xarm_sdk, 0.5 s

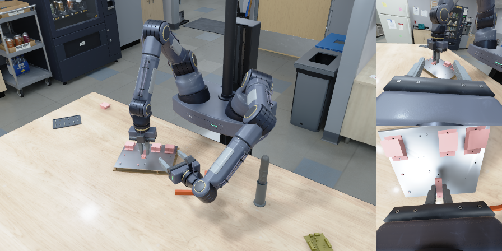R 479 -103 79, 0 -1 -100, -49 87 0, 15. L 538 99 178, -33 -94 0, -94 33 0, 73. Base. Camera 1331 799 1007, -66 -51 -54, -60 80 -2
right.set_servo_cartesian([479.4, -102.7, 79.3, -179.8, -0.3, -150.8])
right.set_gripper_position(116)
left.set_servo_cartesian([538.4, 99.2, 178.3, 141.9, -89.7, -71.5])
left.set_gripper_position(563)
base.move(0.0, 0.0, 0.0)

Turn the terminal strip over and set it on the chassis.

right.set_servo_cartesian([478.9, -103.1, 74.1, -179.8, -0.4, -150.8])
right.set_gripper_position(3)
left.set_servo_cartesian([538.4, 99.1, 178.3, 144.9, -89.7, -74.5])
base.move(0.1, -0.1, 0.0)
